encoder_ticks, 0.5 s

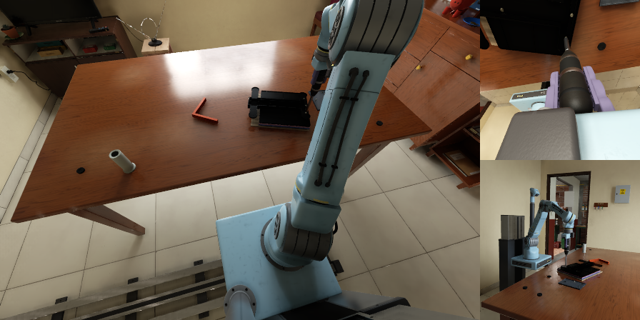R joints 26 30 -3 84 -21 79 -52, 542 -258 210, 0 0 -100, 0 -100 0, 32. Torso joints 410. Base. Camera 8 168 624, 52 -13 -84, -24 -97 0
2342,2386,2010,3000,1810,2945,1461,32,410,0,0,2048

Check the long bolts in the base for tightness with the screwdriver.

2343,2387,2010,3008,1817,2929,1466,0,410,0,0,2048
